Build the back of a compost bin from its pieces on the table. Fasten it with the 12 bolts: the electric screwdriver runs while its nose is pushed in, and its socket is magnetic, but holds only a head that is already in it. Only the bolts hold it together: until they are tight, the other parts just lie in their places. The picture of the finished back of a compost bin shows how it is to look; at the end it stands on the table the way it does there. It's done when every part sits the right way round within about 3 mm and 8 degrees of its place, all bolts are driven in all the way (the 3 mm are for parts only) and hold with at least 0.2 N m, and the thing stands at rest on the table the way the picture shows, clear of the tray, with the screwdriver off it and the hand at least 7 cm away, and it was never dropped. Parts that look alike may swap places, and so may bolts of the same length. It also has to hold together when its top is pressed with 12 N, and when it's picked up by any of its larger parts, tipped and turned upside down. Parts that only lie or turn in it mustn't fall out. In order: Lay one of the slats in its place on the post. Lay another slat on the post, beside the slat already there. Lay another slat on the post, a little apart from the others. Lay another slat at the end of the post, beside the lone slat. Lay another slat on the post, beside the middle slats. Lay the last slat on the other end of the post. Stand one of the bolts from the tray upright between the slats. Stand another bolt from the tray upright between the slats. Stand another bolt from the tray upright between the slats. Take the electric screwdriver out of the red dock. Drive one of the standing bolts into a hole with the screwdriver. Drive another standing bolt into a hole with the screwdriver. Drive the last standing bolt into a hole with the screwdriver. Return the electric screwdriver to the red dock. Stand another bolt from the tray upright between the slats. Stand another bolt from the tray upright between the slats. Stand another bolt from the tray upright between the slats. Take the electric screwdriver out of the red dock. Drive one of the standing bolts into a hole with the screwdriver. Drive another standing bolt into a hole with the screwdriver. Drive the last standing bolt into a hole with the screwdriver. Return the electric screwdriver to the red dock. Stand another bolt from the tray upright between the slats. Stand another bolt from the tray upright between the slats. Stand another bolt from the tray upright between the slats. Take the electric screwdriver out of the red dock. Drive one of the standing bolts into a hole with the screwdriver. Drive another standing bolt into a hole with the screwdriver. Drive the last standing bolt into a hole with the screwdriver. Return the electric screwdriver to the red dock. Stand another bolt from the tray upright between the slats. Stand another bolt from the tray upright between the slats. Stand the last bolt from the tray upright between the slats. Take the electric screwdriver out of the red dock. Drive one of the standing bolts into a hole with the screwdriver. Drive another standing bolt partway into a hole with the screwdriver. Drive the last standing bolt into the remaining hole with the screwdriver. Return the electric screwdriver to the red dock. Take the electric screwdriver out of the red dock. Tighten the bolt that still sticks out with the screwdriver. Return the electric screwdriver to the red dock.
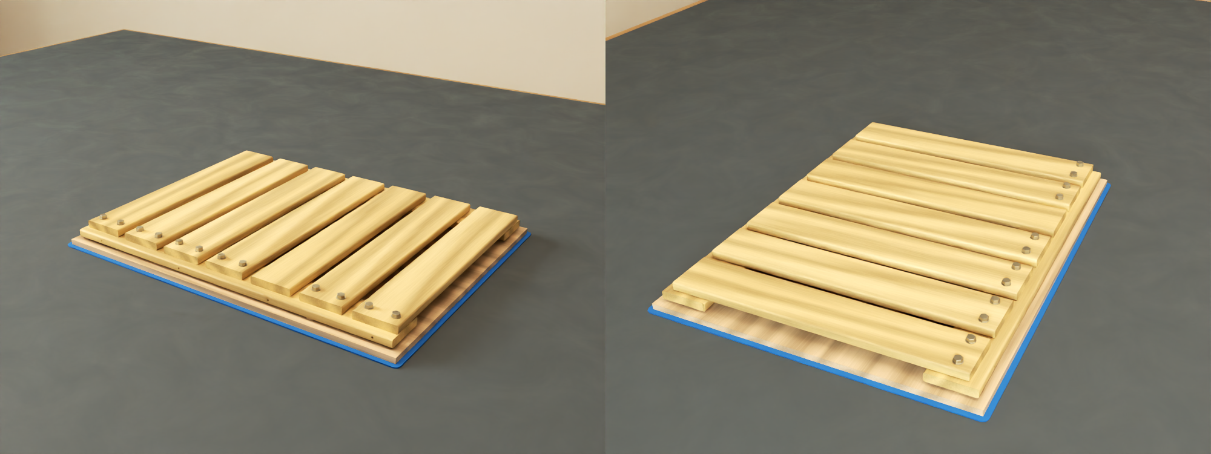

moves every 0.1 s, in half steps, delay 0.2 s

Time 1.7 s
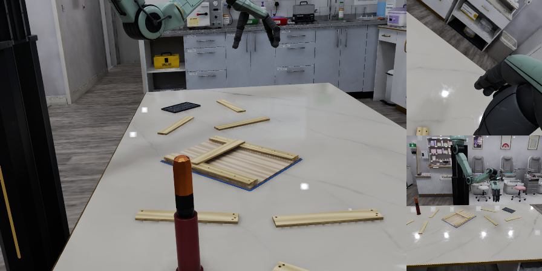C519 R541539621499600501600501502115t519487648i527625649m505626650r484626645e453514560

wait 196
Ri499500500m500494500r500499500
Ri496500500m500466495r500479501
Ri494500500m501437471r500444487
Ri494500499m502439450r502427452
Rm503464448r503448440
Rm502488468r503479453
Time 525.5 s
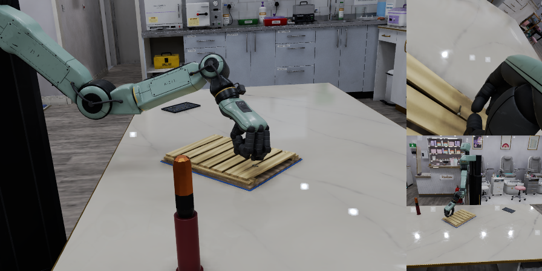C519 R523601499492599490566498425000t522545628i524568631m508552589r487548580e420564531

hold
hold
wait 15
R501500502500502497500
R504504502505500494500
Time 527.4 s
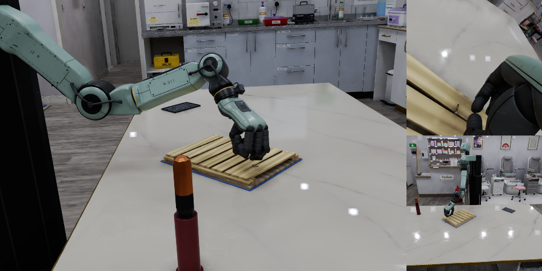C519 R523601499492599490566498425000t522545628i524568631m508552589r487548580e420564531

R506510505512500489500
R506512505513500485500
R508512507515500483500
R509510506515500483500
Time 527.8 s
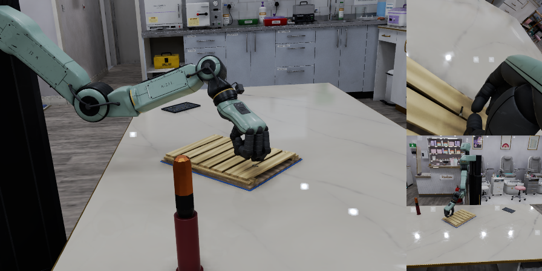C519 R525603500500600497566498425000t522545628i524568631m508552589r487548580e418566530

R509510506513500485500
R506510505510500487500
R505510504508500491500
R501508502504500495500
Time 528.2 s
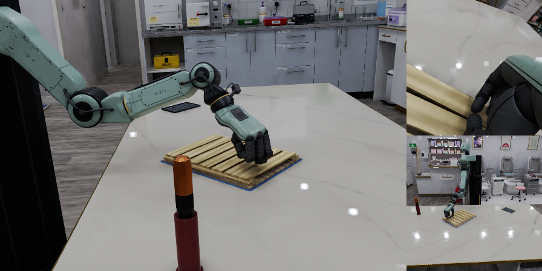C519 R527605502511599507566498425000t522545628i524568631m508552589r487548580e414569529

R501504502
hold
hold
R500500500
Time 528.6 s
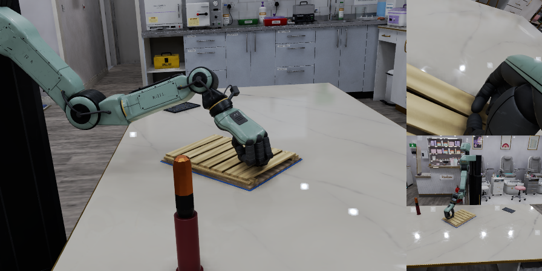C519 R528606502513599508566498425000t522545628i524568631m508552589r487548580e413570529

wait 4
R500500500
hold
hold
R500502500
R500504500
R500506500
hold
hold
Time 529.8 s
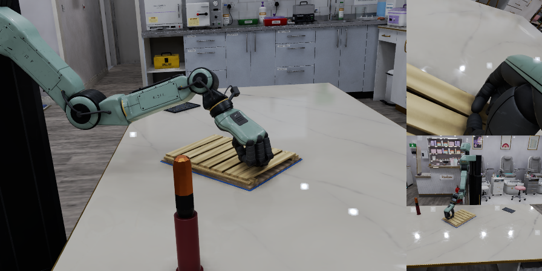C519 R528607502513599508566498425000t522545628i524568631m508552589r487548580e413570529

hold
hold
hold
hold
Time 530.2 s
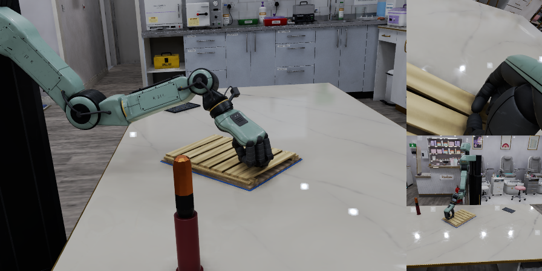C519 R528607502513599508566498425000t522545628i524568631m508552589r487548580e413570529

hold
hold
R500502500
R500504500
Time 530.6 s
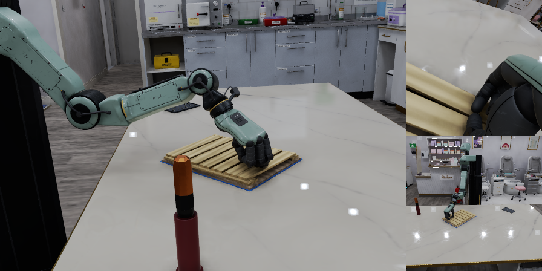C519 R528607502513599508566497425000t522545628i524568631m508552589r487548580e413570529

hold
R500504500
hold
hold
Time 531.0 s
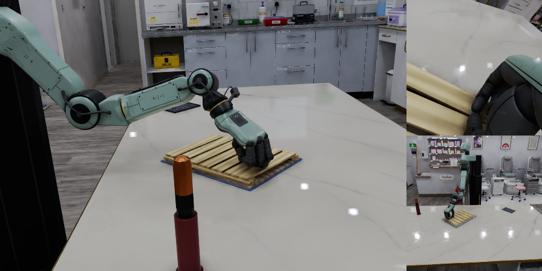C519 R528607502513599508566497425000t522545628i524568631m508552589r487548580e413570529

hold
hold
hold
hold
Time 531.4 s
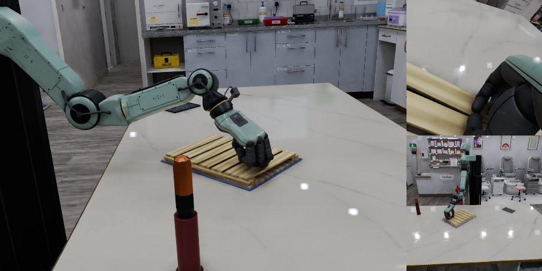C519 R528607502513599508566497424000t522545628i525568631m508552589r487548580e413570529

hold
R500502500
R500500500t500499501i500501500
hold
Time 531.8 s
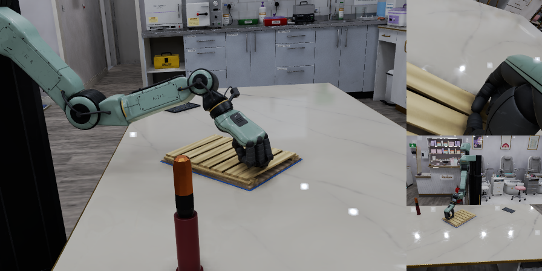C519 R528607502513599508566498425000t522545628i525568631m508552589r487548580e413570529

R500500500
hold
hold
hold
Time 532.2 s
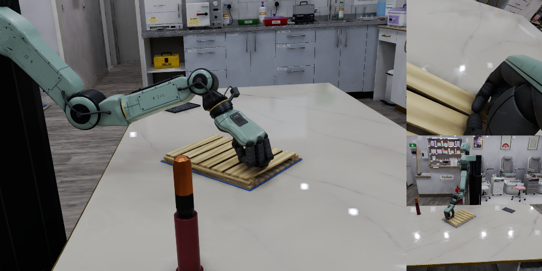C519 R528607502513599508566498425000t522545628i525569631m508552589r487548580e413570529

hold
hold
Rt500501500
Rt500504500i500496500
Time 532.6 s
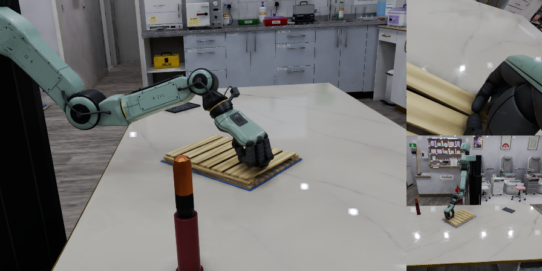C519 R528607502513599508566498425000t522544629i525569631m508552589r487548580e413570529

Rt500505500i500495500
hold
Rt500499500i500499500
Rt500502499i500497499m500500498r500501498
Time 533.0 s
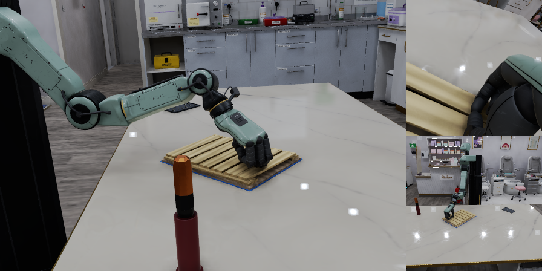C519 R528607502513599508566497425000t522549628i525565631m508553589r487548580e413570529

Rm500499496r500500496
R500498500
R500494500i500498499m500500496r500500496
R500490500t500502499m500500496r500500497
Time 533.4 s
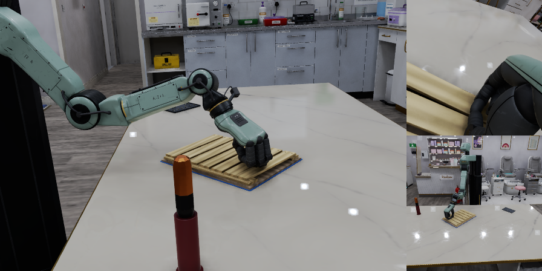C519 R528607502513599508566498425000t522549628i525563630m508552586r487548576e413570529

R500486500m500500496r500501497
R500486500m500500497r500501498
R500490500m500501498r500501498
hold
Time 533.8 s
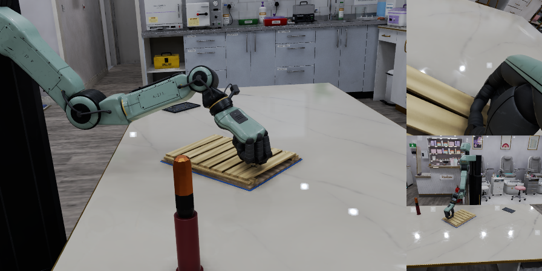C519 R528605502513599508566498425000t522549628i525563630m508552582r487549573e413569529

R500498500m500501499r500501499
hold
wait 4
R497496500498500501500
R494490495495500506500
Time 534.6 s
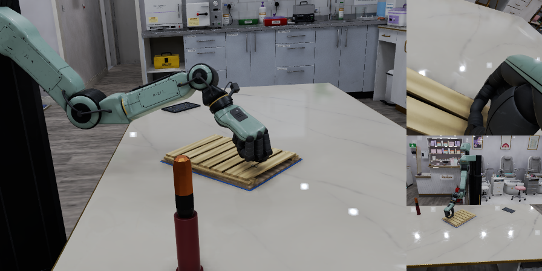C519 R528604502513599508566498425000t522549628i525563630m508553580r487550571e414569529

R490488490490500513500
R485490487483500521500
R481492485480500523500
R482492486480500520500
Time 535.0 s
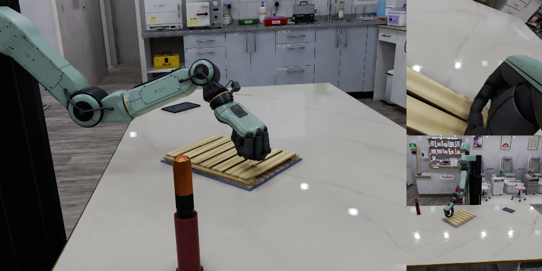C519 R525602500504600501566498425000t522549628i525563630m508553580r487550571e416567529

R486496491485500517500
hold
R499500498
hold
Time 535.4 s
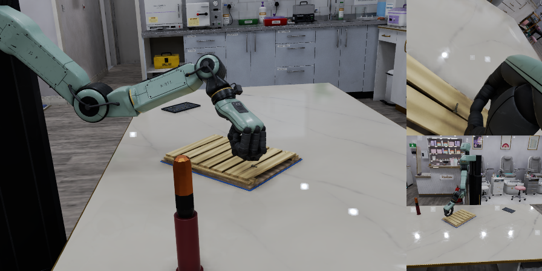C519 R522601497493599490566497425000t522549628i525563630m508553580r487550571e419565531

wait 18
Rt500501499i500499499m500499502r500499502
Rt500498500i500502500m500499506r500498505
Rt500496500i499505500m500499509r500499507
Rt500496501m500500507r500499506
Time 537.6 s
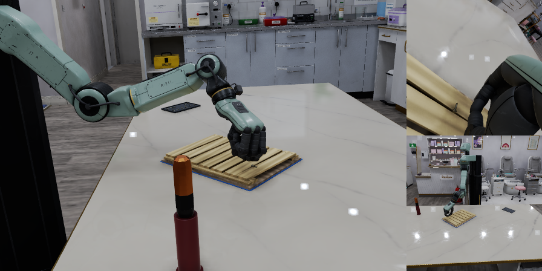C519 R521601497492599490566498425000t522549628i525563630m508552582r487549573e419565531

Rm500500503r500500504
Rm500500501
hold
hold
hold
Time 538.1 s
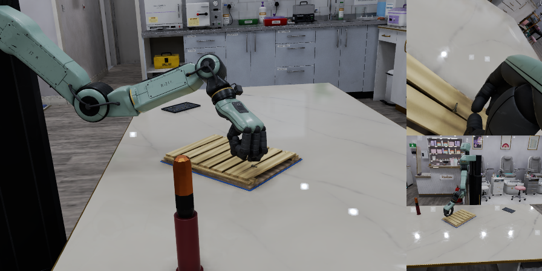C519 R521601497492599490566498425000t522545629i524568631m508552589r487549580e419565531

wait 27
R500492500
R500478500
R500468500
R500468500
R500476500
hold
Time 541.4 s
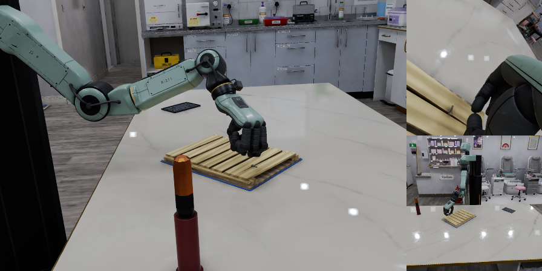C519 R522596497493599490566497425000t522545629i524568631m508552589r487549580e420564531

hold
hold
hold
hold
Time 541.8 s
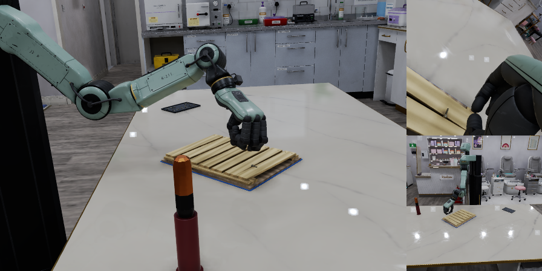C519 R522594497492599490566498425000t522545629i524568631m508552589r487549580e420563531

hold
B505500500
B516500500
B529500500
B538500501
R503504498 B538500501
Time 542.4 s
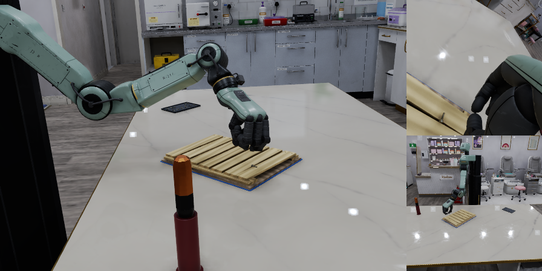C519 R525594492493599490566497425000t522545629i524568631m508552589r487549580e424564525

B531500501
R497496502 B517500500
hold
hold
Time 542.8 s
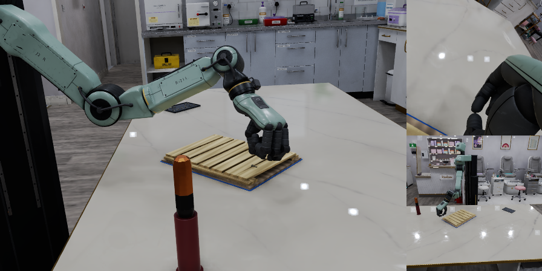C519 R533595480492599490566498425000t522545629i524568631m508552589r487549580e431563514

hold
hold
hold
hold
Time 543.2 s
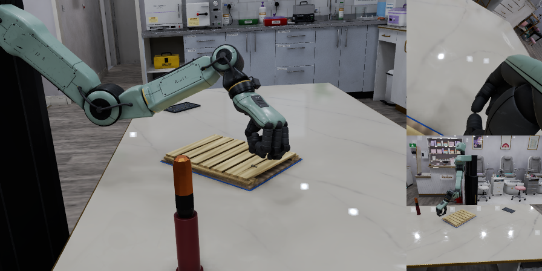C519 R532594481492599490566498425000t522545629i524568631m508552589r487549580e431563514

hold
hold
R500500500
hold
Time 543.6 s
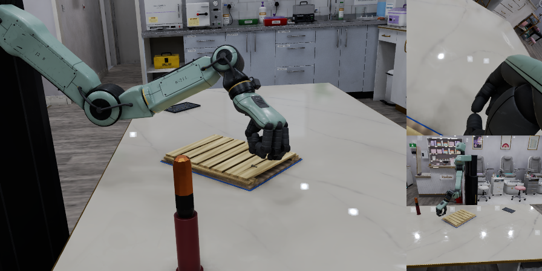C519 R532594481492599490566498425000t522545629i524568631m508552589r487549580e431563514

hold
hold
R500500500500496500500
R500502503500490500500
R499502506502480499500
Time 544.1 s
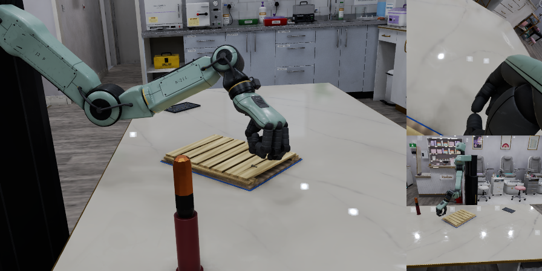C519 R532594481493599490567498426000t522545629i524568631m508552589r487549580e431564514

R497502510503472498500
R498504511503468498500
R498506511503466498500
R497506510502466499500
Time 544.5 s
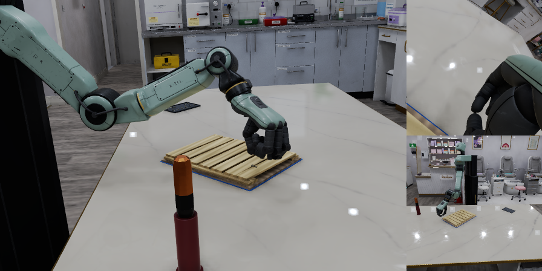C519 R532595483496599490580498440000t522545629i524568631m508552589r487549580e427567512

R500504510503466498500
R498506511504466499500
R497506510504466499500
R500504510503466498500
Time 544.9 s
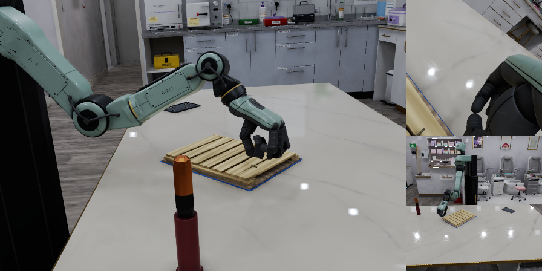C519 R531596485499600491593498464000t522545629i524568631m508552589r487549580e423570510

R500504510503466498500
R498504511504466499500
R498504511504466499500
R500504510503466500500
